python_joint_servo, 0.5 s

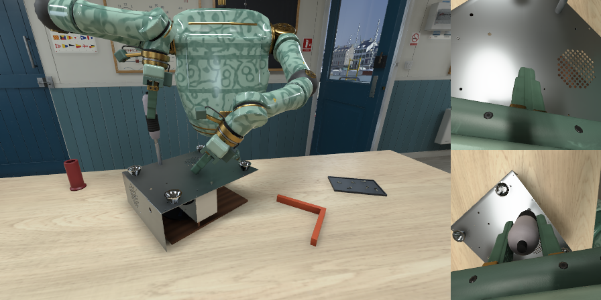R joints 107 51 -106 128 -130 109 -57, 383 -241 259, 6 -19 -98, -99 -14 -3, 31. L joints 63 1 -73 58 112 -76 135, 464 -127 121, -22 -62 -75, -94 35 -1, 0. Torso joints 362. Base. Camera 980 -120 364, -93 13 -35, 14 99 -1
right.servo_j([1.861, 0.897, -1.853, 2.232, -2.276, 1.903, -0.990])
right.gripper.move(0.031)
left.servo_j([1.099, 0.013, -1.272, 1.016, 1.963, -1.334, 2.352])
left.gripper.move(0.000)
torso.move(0.362)
base.move(0.000, 0.000, 0.000)

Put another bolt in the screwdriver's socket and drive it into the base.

right.servo_j([1.858, 0.900, -1.850, 2.228, -2.268, 1.899, -0.994])
right.gripper.move(0.021)
left.servo_j([1.098, 0.012, -1.272, 1.015, 1.962, -1.333, 2.351])
